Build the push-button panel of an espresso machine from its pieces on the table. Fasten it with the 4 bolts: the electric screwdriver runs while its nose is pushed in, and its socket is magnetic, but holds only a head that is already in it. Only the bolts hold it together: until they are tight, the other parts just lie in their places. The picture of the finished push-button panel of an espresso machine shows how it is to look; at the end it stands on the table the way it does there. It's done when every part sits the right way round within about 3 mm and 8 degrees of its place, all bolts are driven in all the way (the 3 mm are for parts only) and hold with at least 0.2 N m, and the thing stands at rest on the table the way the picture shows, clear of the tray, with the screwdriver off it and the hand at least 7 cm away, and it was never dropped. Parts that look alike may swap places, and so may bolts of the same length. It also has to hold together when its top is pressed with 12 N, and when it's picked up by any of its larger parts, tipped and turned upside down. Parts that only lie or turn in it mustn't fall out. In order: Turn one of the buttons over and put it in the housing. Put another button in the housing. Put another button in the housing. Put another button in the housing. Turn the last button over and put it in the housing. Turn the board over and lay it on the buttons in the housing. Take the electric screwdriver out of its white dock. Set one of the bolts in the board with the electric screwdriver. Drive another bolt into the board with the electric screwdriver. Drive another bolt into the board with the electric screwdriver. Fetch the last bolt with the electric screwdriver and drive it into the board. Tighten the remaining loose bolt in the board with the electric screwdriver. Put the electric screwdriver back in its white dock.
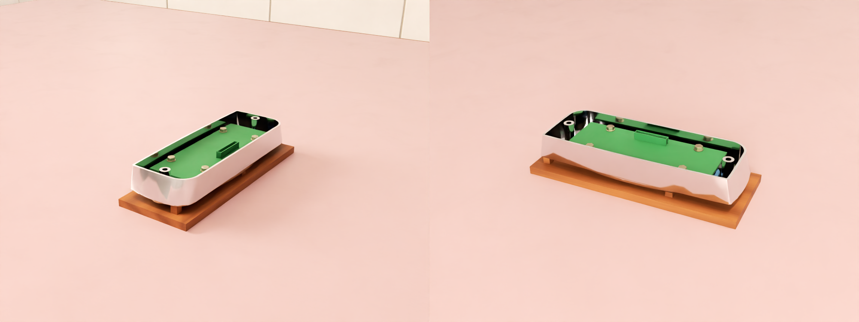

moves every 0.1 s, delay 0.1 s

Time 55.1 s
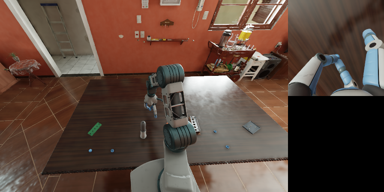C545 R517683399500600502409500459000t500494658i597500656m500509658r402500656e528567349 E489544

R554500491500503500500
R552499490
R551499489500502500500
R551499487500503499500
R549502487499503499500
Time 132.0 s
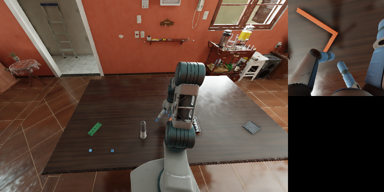C545 R547682384500600500437500578017t500482657i624500638m500518658r376500638e544560340 E489544

R452500519501494501500
R452500520501494500500
R452500520500493500500
R451500517500493500500
R450500511501493500500
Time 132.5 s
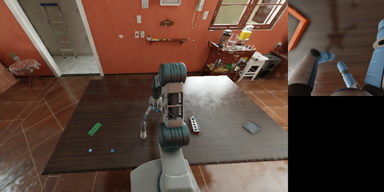C545 R521682395500600500429500570017t500482657i624500638m500518658r376500638e529563345 E489544

R449499503501493500500
R448499495500493501500
R450499485500493501500
R454500475500492500500
R461501466500492500500
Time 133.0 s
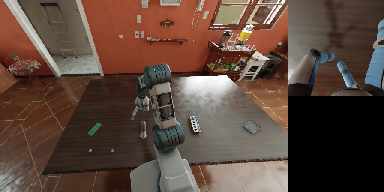C545 R495682392500600501420499561017t500482657i624500638m500518658r376500638e514565345 E489544

R468501460500493500500
R472500457500494501500
R472500456500494501500
R472500456500494500500
R472501455500494500500
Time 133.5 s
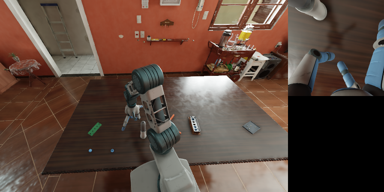C545 R478682370499600501414499550017t500482657i624500638m500518658r376500638e504561334 E489544

R472501454499494500500
R473500454499494500500
R474501455499494500500
R475502455500494500500
R475503454500494500500
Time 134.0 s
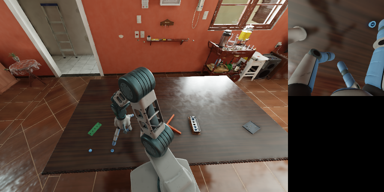C545 R463683346499600501409499541017t500482657i624500638m500518658r376500638e495557321 E489544

R475503453499494500500
R476505456499494500500
R477509460500495500500
R481511468500496500500
R485510478499497500500
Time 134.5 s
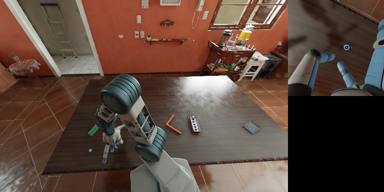C545 R450687322500600501405499531017t500482657i624500638m500518658r376500638e481558308 E489544

R491506489
R497502496500499501500
hold
hold
hold
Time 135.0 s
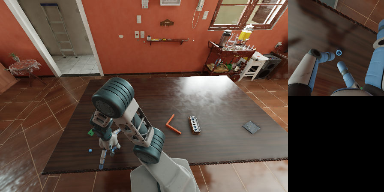C545 R448688319499600501404499529017t500482657i624500638m500518658r376500638e478559307 E489544

hold
R500500500
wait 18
R499502499
R496509497
R494515496
R494518496
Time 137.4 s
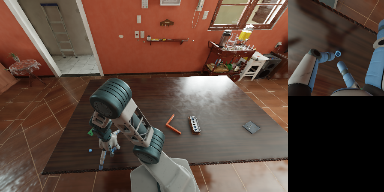C545 R446692318499600501404499529017t500482657i624500638m500518658r376500638e474561308 E489544

R496516498500500500500
R499511499
R501506500
hold
R501501500
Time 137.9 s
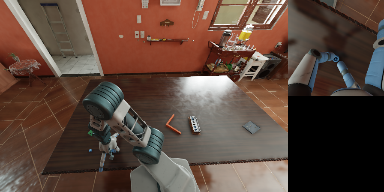C545 R445697317499600500404499529017t500482657i624500638m500518658r376500638e469564309 E489544

Rt500502500m500497500
Rt500504500m500494500
Rt500505500
Rt500505500m500494500
Rt500503500m500499499
Rt500502498i499500501m500494496
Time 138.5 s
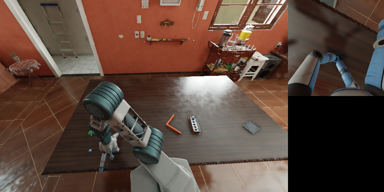C545 R445697317499600501404499529008t500487658i624500638m500514658r376500638e469564309 E489544

Rt500503497i497500503m500492495r503500503
Rt500506497i496500504m500489495r505500504
Ri494500505m500491497r506500506
Rt500506498i493500505m500492497r507500506
Rt500506497i493500505m500491495r507500505
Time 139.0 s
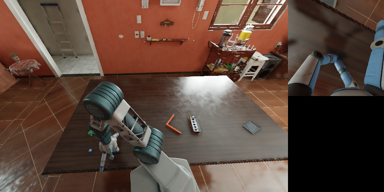C545 R445697317499600501404499529000t500490656i620500641m500508655r380500642e469564309 E489544

Rt500507497i493500505m500490494r506500505
Rt500507496i493500505m500488493r505500504
Ri493500505r507500505
Ri493500505r504500503
Ri493500504r502500501
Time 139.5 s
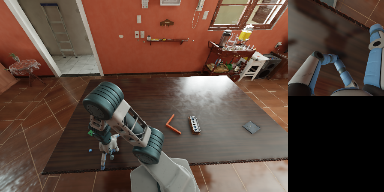C545 R445697317499600500404499529000t500490656i610500649m500508656r389500649e469564309 E489544

Ri492500504
Ri494500503
Ri494500503
hold
hold
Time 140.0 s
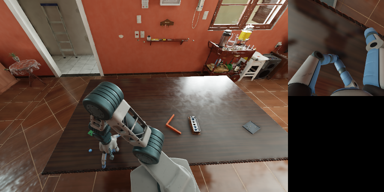C545 R445697317499600500404499529000t500490656i600500654m500508656r391500650e469564309 E489544

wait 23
Rm500489494
R502491502t500506497m500490495
R505480507t500505497m500491495
R512472518500502500500t500505498m500492496
R519471529500504500500t500504498m500493496
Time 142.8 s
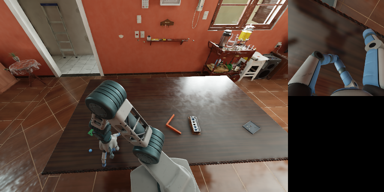C545 R446693319499600501404499529000t500490656i598500656m500508656r391500650e474561308 E489544

R524477538500505500500
R526485542500506499500
R526493544499506499500
R525498546500506500500m500494496
R527500548500506500500
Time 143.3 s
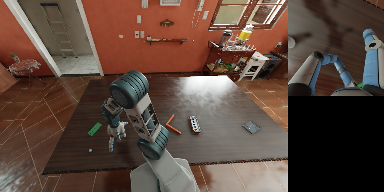C545 R458683338499600500407499538000t500490656i598500656m500508656r391500650e490557316 E489544

R527499550500506500500
R528499550500506500500
R528501548501506500500m500494497
R528501546501506500500
R527501544501506500500
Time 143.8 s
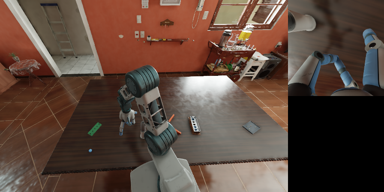C545 R473683364499600500412499547000t500490656i598500656m500508656r391500650e500560330 E489544

R527501543500506500500
R527501543500507500500
R530500541501507500500
R534499538501507500500
R541498532501507500500
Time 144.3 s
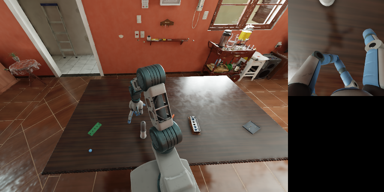C545 R489683389499600501419499558000t500490656i598500656m500508656r391500650e510566344 E489544

R547498527500507500500
R551498518500507500500
R553499509501508500500
R553499498501507499500
R553499489500507499500
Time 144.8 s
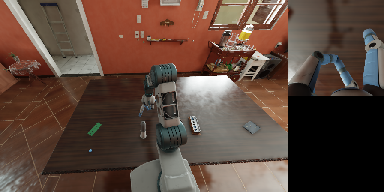C545 R512682399499600501426499568000t500490656i598500656m500508656r391500650e523566348 E489544

R552500484500507500500
R550501481500506500500
R549501480500506500500
R550501480500506499500
R551500481500506500500
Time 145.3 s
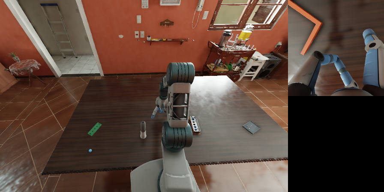C545 R539682391500600501435499576000t500490656i598500656m500508656r391500650e538562344 E489544

R552499482499506500500
R552500483499506500500
R552501483499506499500
R552501482500506499500
R552500482500506500500
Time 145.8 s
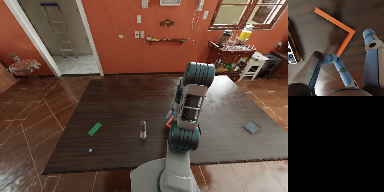C545 R567683381500600501444500583000t500490656i598500656m500508656r391500650e554560339 E489544

R551501483500506500500
R549502484500506500500
R547505484500506500500
R546509484500505499500
R539511487500504499500
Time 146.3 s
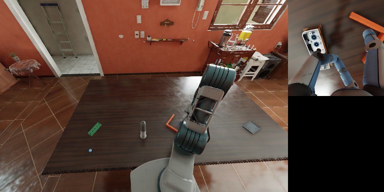C545 R596684372500600501454499589000t500490656i598500656m500508656r391500650e574562334 E489544

R527510490500504500500
R514506495
R505502499
R501500501500500499500
hold
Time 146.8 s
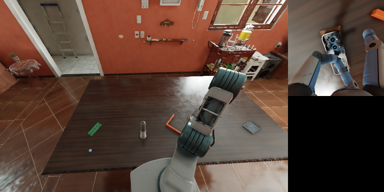C545 R606688368500600501457499590000t500490656i598500656m500508656r391500650e580565334 E489544

hold
hold
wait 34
R499504499
R498511499
R498515499500499501500
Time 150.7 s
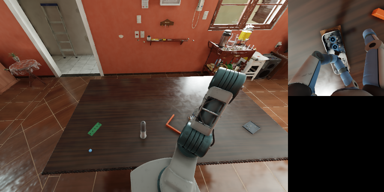C545 R606688368501600501457500591000t500490656i598500656m500508656r391500650e580565334 E489544

R499513500
R500510499
R499508500
R500509500t500502499
hold
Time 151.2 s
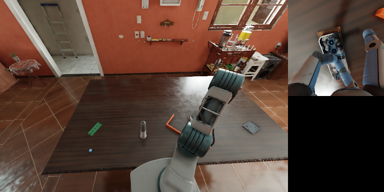C545 R605694368500600501457499590000t500492655i598500656m500509656r391500650e582568338 E489544

hold
hold
hold
hold
hold
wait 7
